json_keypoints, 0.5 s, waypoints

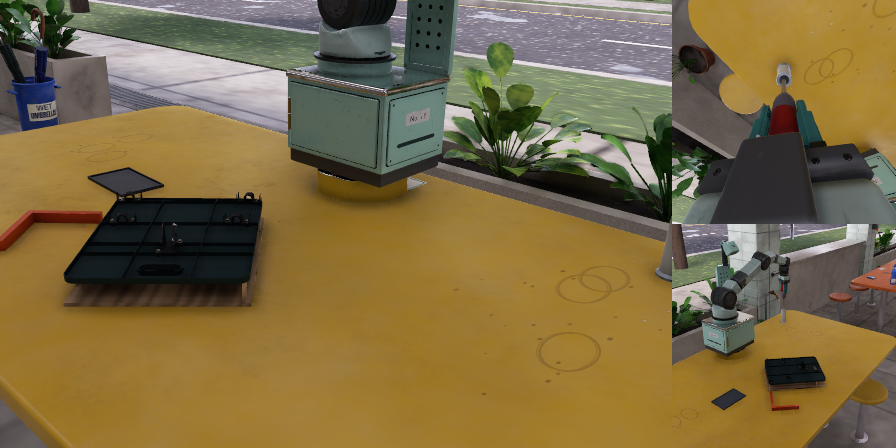R -36 618 258, 0 1 -100, 89 -45 -1, 35. Camera 1030 854 479, -69 -61 -39, -67 74 2
{"arm": {"points": [-36.0, 616.8, 378.0, -60.9, 630.5, 258.1, -11.5, 605.6, 257.8]}}

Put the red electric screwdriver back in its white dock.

{"arm": {"points": [-35.5, 616.4, 312.4, -55.9, 627.7, 192.5, -15.4, 607.2, 192.3]}}
